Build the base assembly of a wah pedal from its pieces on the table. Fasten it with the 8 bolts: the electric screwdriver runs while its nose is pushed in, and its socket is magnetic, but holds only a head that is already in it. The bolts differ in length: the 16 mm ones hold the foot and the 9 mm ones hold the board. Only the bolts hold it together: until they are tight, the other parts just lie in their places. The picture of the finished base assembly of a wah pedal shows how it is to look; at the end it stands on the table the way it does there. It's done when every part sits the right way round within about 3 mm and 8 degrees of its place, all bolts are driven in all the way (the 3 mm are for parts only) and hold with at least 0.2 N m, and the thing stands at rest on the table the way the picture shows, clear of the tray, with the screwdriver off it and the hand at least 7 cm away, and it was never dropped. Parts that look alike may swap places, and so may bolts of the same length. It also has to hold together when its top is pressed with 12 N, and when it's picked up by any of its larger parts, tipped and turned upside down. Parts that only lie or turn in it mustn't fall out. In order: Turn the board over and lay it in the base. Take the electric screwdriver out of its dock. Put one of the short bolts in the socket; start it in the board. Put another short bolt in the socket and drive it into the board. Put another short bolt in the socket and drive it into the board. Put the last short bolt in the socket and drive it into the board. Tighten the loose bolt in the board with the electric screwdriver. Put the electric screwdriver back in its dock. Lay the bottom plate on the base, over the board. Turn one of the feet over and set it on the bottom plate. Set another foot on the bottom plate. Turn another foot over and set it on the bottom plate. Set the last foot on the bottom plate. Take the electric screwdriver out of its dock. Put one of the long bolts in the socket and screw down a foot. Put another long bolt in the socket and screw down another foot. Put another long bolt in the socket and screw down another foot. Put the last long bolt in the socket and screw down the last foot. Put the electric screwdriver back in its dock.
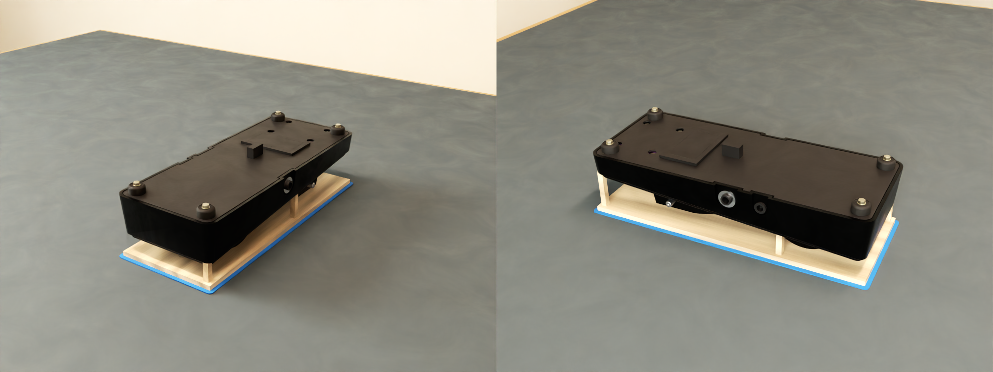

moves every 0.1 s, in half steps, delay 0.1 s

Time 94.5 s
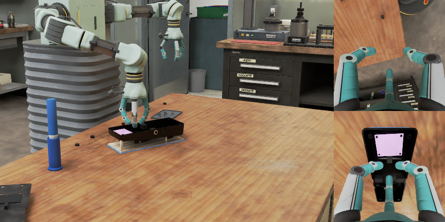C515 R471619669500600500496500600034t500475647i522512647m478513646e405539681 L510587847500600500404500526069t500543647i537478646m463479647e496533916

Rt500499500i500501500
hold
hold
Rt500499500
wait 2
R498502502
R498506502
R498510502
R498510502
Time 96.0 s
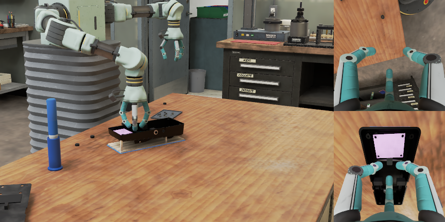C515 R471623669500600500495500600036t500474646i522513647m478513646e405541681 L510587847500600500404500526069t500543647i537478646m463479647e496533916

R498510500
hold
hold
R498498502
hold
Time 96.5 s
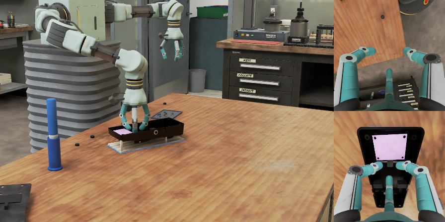C515 R471625669500600500495500600036t500474646i522513647m478513646e406542682 L510587847500600500404500526069t500543647i537478646m463479647e496533916

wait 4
R496498500
R494498499
R492496499
R492496499
R492496497
R492498497
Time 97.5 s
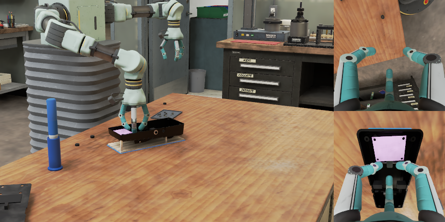C515 R470625669500600500495500600036t500474646i522513647m478513646e405542681 L510587847500600500404500526069t500543647i537478646m463479647e496533916

R492498497
R492498499
hold
hold
hold
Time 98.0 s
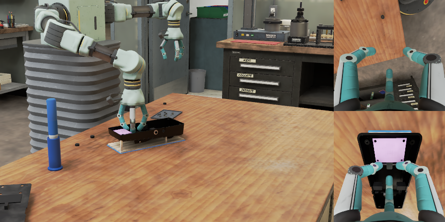C515 R469625668500600500495500600036t500474646i522513647m478513646e404542681 L510587847500600500404500526069t500543647i537478646m463479647e496533916

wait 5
R502496502500502500500
hold
hold
R498494502
R498490502
R498484502
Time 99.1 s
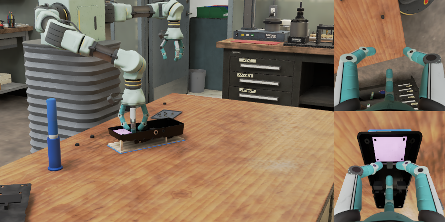C515 R470625669500600500496500600036t500474646i522513647m478513646e404542681 L510587847500600500404500526069t500543647i537478646m463479647e496533916

R498478500
R498474500
R498472502
R498478502
R498486502
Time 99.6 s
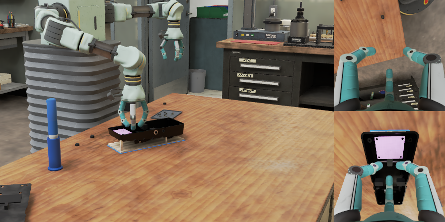C515 R470621669500600500496500600036t500474646i522513647m478513646e403539680 L510587847500600500404500526069t500543647i537478646m463479647e496533916

hold
hold
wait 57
R498496502
R498490502
R498484502
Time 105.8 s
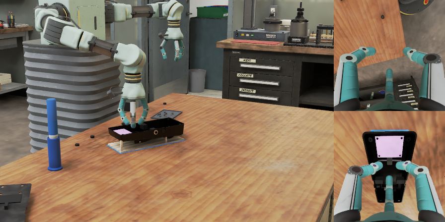C515 R470619669500600500496500600036t500474646i522513647m478513646e403539680 L510587847500600500404500526069t500543647i537478646m463479647e496533916

R498478500
R498476502
R498478502
R498482502
R498488502
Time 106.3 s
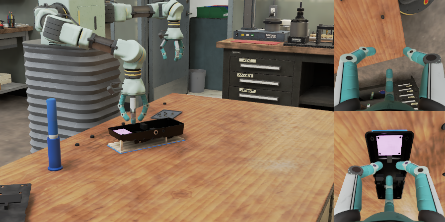C515 R470615669500600500496500600036t500474646i522513647m478513646e403537680 L510587847500600500404500526069t500543647i537478646m463479647e496533916

hold
hold
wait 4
B502495500
B507485500
B512476500
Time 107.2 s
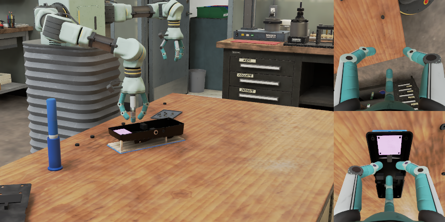C515 R470614668500600499496501600036t500474646i522513647m478513646e403536678 L510587846500600499404500526069t500543647i537478646m463479647e496533914

B512476499
hold
R498496502
hold
hold
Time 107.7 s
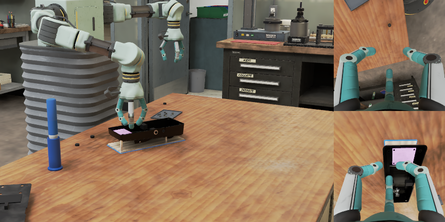C515 R469615659500600500497500600036t500474646i522513647m478513646e402536671 L509587837500600500404500527069t500543647i537478646m463479647e495533907

hold
hold
hold
hold
hold
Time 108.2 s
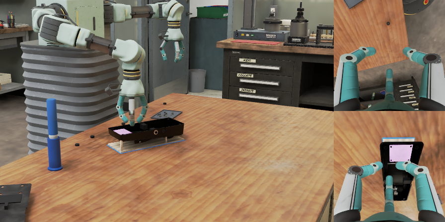C515 R469615659500600500497500600036t500474646i522513647m478513646e402536671 L510587837500600500404500527069t500543647i537478646m463479647e496533907

hold
hold
hold
hold
hold
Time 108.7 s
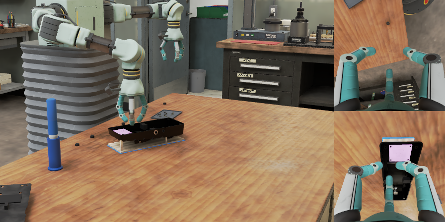C515 R469615660500600500497500600036t500474646i522513647m478513646e402536671 L510587838500600500404500526069t500543647i537478646m463479647e496533907

hold
hold
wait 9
R494494499t500492500i507504500m493504500
R488488495t500486500i512507500m488507500
R479474486
